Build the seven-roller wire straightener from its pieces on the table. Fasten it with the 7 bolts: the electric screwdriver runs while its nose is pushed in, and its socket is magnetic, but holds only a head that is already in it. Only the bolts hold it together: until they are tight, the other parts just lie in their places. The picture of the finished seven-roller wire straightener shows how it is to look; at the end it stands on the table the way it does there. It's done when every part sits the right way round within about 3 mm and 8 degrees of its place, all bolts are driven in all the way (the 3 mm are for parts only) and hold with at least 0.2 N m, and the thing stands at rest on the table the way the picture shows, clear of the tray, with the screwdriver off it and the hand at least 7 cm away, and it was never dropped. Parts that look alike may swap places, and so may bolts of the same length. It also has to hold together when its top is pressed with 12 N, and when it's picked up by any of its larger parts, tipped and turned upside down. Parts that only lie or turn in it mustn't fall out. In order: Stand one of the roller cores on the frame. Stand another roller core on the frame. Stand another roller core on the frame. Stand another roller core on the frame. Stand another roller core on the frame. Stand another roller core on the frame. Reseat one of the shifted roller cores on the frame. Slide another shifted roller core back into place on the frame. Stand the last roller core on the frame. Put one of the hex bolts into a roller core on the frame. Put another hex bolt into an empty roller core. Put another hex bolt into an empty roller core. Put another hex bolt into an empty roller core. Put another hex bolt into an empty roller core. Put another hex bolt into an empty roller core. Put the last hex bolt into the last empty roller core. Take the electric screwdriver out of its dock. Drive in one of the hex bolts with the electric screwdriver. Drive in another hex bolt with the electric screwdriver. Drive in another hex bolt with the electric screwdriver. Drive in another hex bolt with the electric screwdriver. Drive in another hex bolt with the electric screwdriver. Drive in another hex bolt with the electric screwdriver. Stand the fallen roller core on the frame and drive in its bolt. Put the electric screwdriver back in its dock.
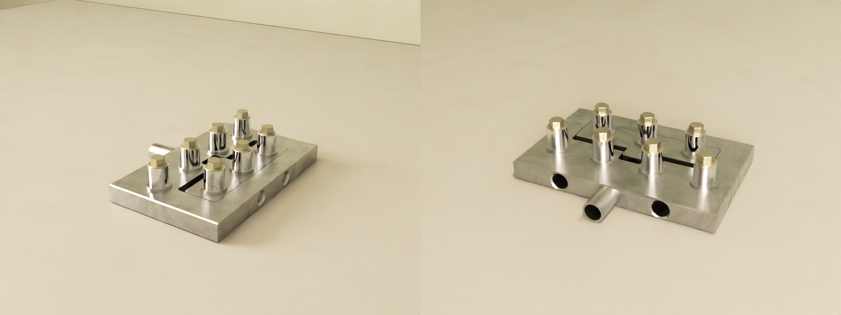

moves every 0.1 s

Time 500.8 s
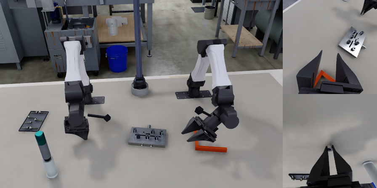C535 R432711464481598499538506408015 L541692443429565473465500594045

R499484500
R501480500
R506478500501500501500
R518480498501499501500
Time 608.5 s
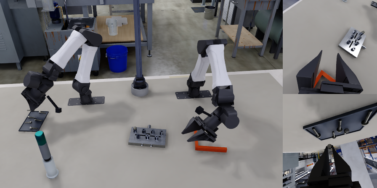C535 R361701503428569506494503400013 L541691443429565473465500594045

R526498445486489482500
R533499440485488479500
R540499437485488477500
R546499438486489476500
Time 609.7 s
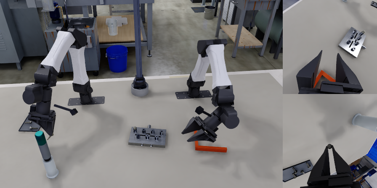C535 R402697453485593466518469407013 L541691443429565473465500594045

R577494478504497474500
R578494483506497475500
R579494488508498475500
R580494493509498476500
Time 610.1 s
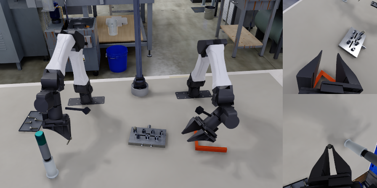C535 R423696446507595470517469407013 L541691443429565473465500594045

R580493497511498477500
R581493502512499478500
R580492506513499479500
R580492511515499480500
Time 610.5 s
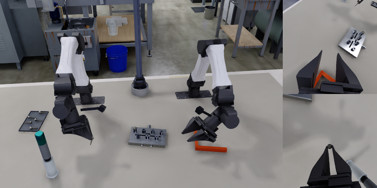C535 R447694446526594479517474405013 L541691443429565473465500594045

R579492514516500481500
R577492518517500482500
R576491523518500484500
R573491526518500485500
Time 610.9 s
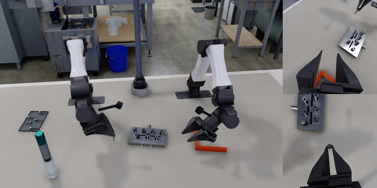C535 R470693450541591493518484403013 L541691443429565473465500594045

R570492529518500486500
R561496528517500488500
R550500524515501490500
R535504516512502493500
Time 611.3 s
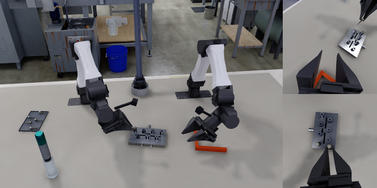C535 R487693458549587508520497402013 L541691443429565473465500594045

R522506508
R513506502504502496500
R507505500
hold
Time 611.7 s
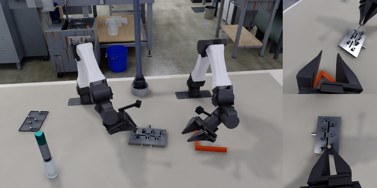C535 R491695460551585511519501402013 L541691443429565473465500594045

hold
hold
hold
hold
R502500500
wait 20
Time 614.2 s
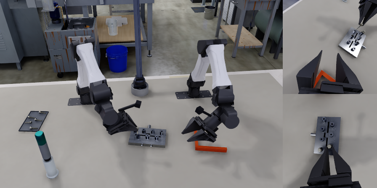C535 R491695460552585510519501402013 L541691443429565473465500594045

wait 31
R502500500502500499500
R502501500504501498500
R502502500505501498500
R502502501506500498500
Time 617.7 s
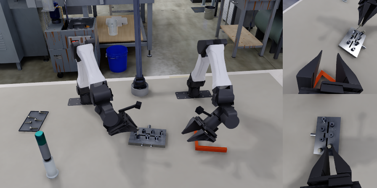C535 R491696459552584512518502402013 L541691443429565473465500594045

R502502501
R502501501504500498500
hold
hold
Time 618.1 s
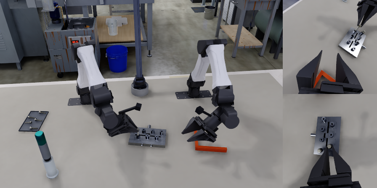C535 R491696459553584514518505402013 L541691443429565473465500594045

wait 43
R502500502
R503501502
R504502502
R503503502
R503503501
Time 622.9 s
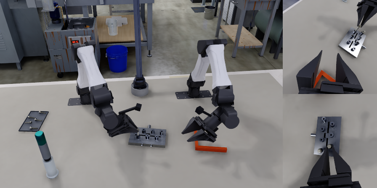C535 R492697460553584515519505402013 L541691443429565473465500593045

R503503500
hold
hold
R502501500
hold
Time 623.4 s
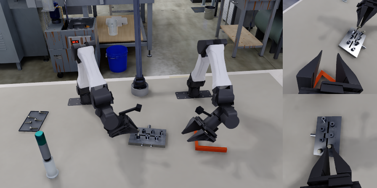C535 R492697460553583515519505402013 L541691443429565473465500593045

hold
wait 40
R502501500
R502503500
R502505499
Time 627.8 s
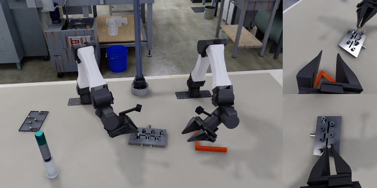C535 R492698460553583515519505402013 L541691443429565473465500593045

R502507499
R502508499
R502508499
R502507500
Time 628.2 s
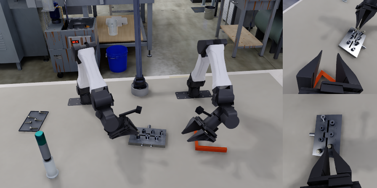C535 R492700460553584515519506402013 L541691443429565473465500593045

R502507500
hold
R502504499
hold
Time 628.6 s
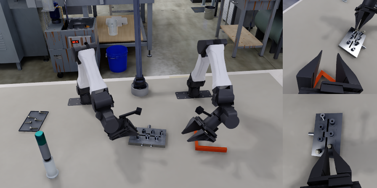C535 R492702460553583515519506402013 L541691443429565473465500593045

hold
R502501500
hold
hold
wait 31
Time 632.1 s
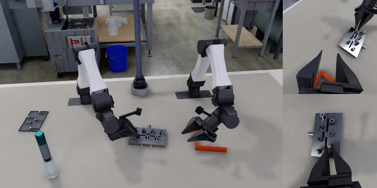C535 R492702460553583515519506402013 L541691443429565473465500593045

hold
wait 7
R502499500501501499514
R502499500501501499507
hold
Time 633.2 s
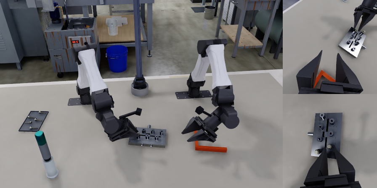C535 R492702460553583515518506402020 L541691443429565473465500593045

hold
hold
hold
hold
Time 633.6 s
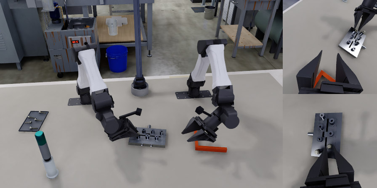C535 R492702460553583515518506402020 L541691443429565473465500593045

hold
hold
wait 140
R502497499
R502493499
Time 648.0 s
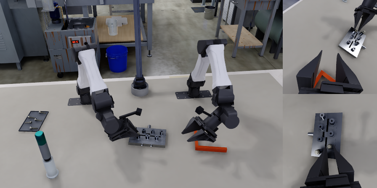C535 R492702460553583515518506402020 L541691443429565473465500593045

R502488499
R500482499
R496479498
R488478495500501500500
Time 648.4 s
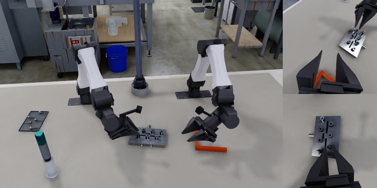C535 R492698458554583513518504402020 L541691443429565473465500593045

R474481489498501501500
R460484483496501502500
R447488478494501503500
R439491477493500505500
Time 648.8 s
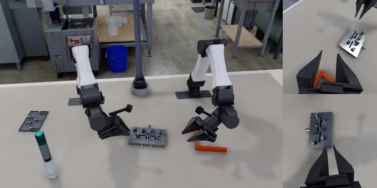C535 R483694453554584509514501401020 L541691443429565473465500593045

R433493479493500506500
R430493482492499507500
R429493487493498507500
R429493491493498507500
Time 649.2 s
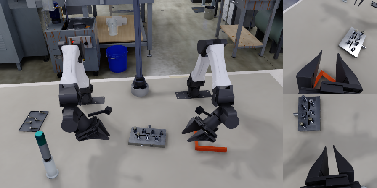C535 R460691444550587499509493401020 L541691443429565473465500593045

R429493495494498508500
R427494499494498508500
R427494503495497509500
R427494507496497509506
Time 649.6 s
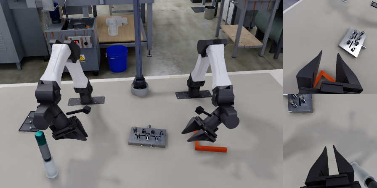C535 R441689441545589492507488401020 L541691443429565473465500593045

R427494511496497509500
R428495515497497509500
R429495520498496508500
R430494524499496508496
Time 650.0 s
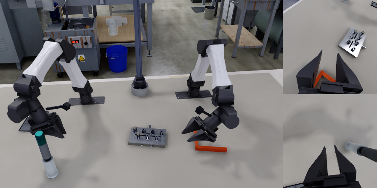C535 R416686443537592486505483402026 L541691443429565473465500593045

R432495528500496508500
R434496534501496508500
R436496538501496508500
R438495542502496507500
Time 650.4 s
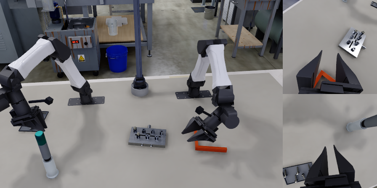C535 R395684451530594485505482402022 L541691443429565473465500593045

R440494546502495507500
R442494549503495506500
R446493553504495506500
R451495554504495505500
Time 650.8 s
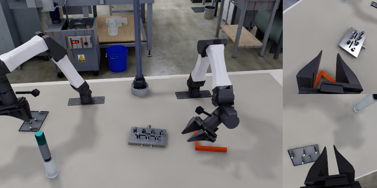C535 R377682464523596485505483402022 L541691443429565473465500593045

R458497553505495503500
R467504547506494501500
R478513536507494498500
R488521525507495495500
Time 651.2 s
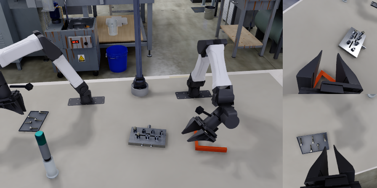C535 R367682476522597489507487401022 L541691443429565473465500593045

R495529515508496492500
R499533509508497491500
R501536505508498491500
R502535504507498491500
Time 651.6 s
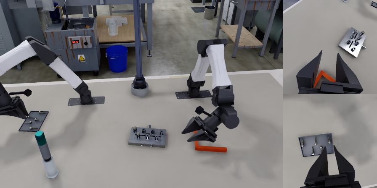C535 R367692480533594498508495400022 L541691443429565473465500593045

R500534503507498492500
R500530502506498493500
R499525501
R499517500503499498500
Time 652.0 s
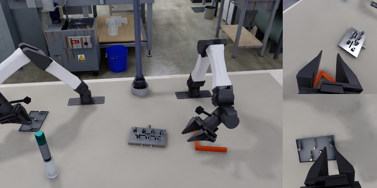C535 R367701480540591504509500400022 L541691443429565473465500593045

R498511500501499499500
R498508500
hold
hold
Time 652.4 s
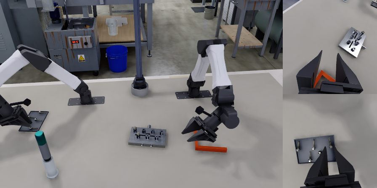C535 R367703480541591504509501400022 L541691443429565473465500593045

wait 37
R498504500
R498507499
R497511499
R497516499
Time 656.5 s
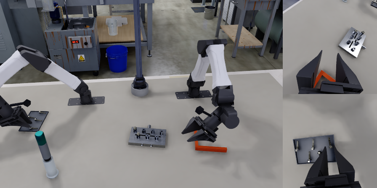C535 R367704480542591504509501400022 L541691443429565473465500593045

R497517499
R498515499
R498512499
hold
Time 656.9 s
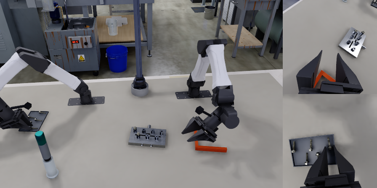C535 R367708480542591505509501400022 L541691443429565473465500593045

hold
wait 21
R498504500500499501495
hold
hold
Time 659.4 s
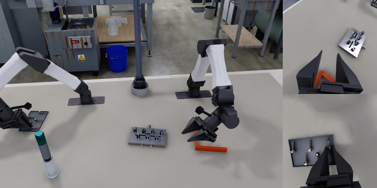C535 R367708480542591504509501400017 L541691443429565473465500593045

R498504500500499501495
hold
R498504501500499501496
hold
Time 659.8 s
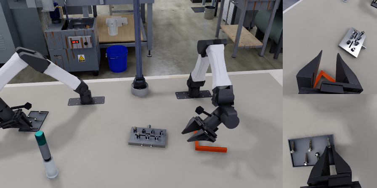C535 R367708480542591504508500400013 L541691443429565473465500593045

R498504501500499501496
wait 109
R498503500
R498501500
R498498500
R498493501
R499487500501499502500
R502481500502498502500
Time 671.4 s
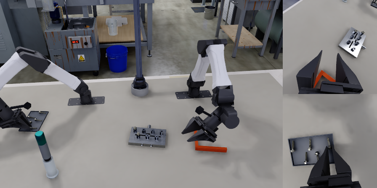C535 R366706479540591503509500400013 L541691443429565473465500593045

R508478497504496503500
R518478493507493505500
R528481488510490507500
R536484484512488511500
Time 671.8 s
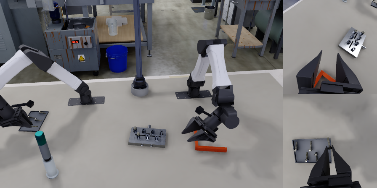C535 R371701475535593510518504402013 L541691443429565473465500593045

R541487483513487514500
R544488484513486518500
R545489485512486520500
R545490487510486522500
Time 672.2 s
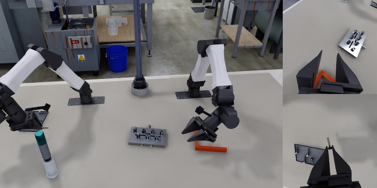C535 R384697469521595523532516407013 L541691443429565473465500593045

R544490489508487523500
R544491491506487524500
R543490492503488525500
R542491495501488525500
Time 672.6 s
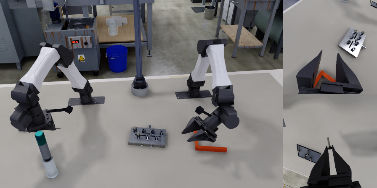C535 R402694465494595531544530416013 L541691443429565473465500593045

R541490496498488525500
R541491498496488524500
R542491497493488524500
R543492494490487523500
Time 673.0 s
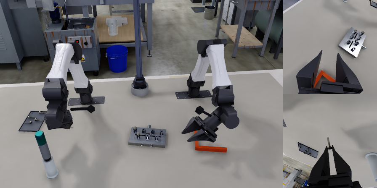C535 R417692464470592524551537423013 L541691443429565473465500593045

R544493488488487522500
R545495481485488521500
R547496476483488520500
R550498474482488518500
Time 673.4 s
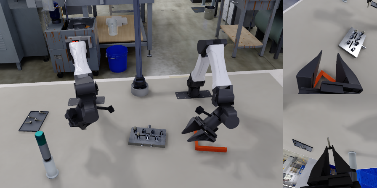C535 R433690459452587506558537427013 L541691443429565473465500593045

R553499475481488517500
R556498478480487515500
R558498482479487513500
R561497486478487512500
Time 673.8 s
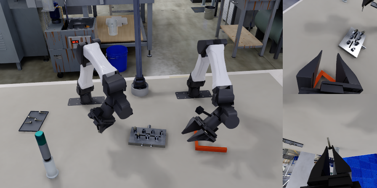C535 R452691453443580482565532431013 L541691443429565473465500593045

R562496489477487510500
R563496493477487508500
R563495497477487507500
R565496502476486505500
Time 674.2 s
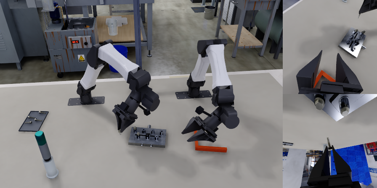C535 R473690452443570458575523437013 L541691443429565473465500593045

R566496506476486503500
R564497509476486501500
R560498508478488500500
R549502506481490499500
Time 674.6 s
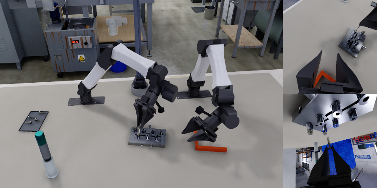C535 R493691457451560437584513447013 L541691443429565473465500593045

R535505503485493498500
R520507500489496499500
R511507497
R506506496
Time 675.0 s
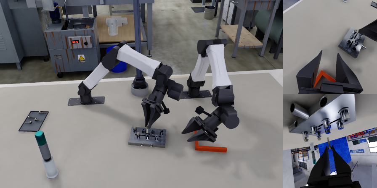C535 R500693458455554429586508450013 L541691443429565473464500593045

hold
hold
R500501497
hold
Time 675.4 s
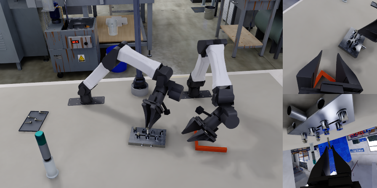C535 R500693458455554429586506450013 L541691443429565473465500593045

R500501498498500500500
R500500498
hold
hold
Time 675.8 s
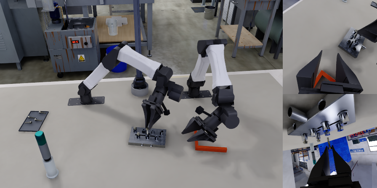C535 R500694458455554429586506450013 L541691443429565473465500593045

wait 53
R500498497
R499499495
hold
R498500495
R498499495
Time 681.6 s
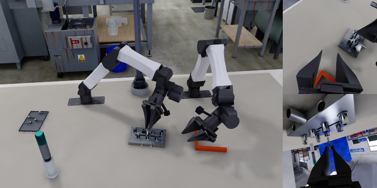C535 R500695457455554429586506450013 L541691443429565473465500593045

hold
R500497496
hold
hold
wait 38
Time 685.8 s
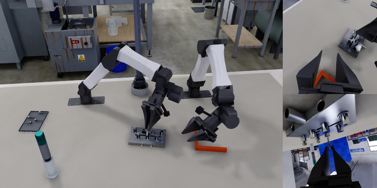C535 R500695457455554428586506450013 L541691443429565473465500593045

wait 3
R500497499
R501498499
R501499500
R502500500
R502501500
R501503499
R501503499
R501503498
R501503498
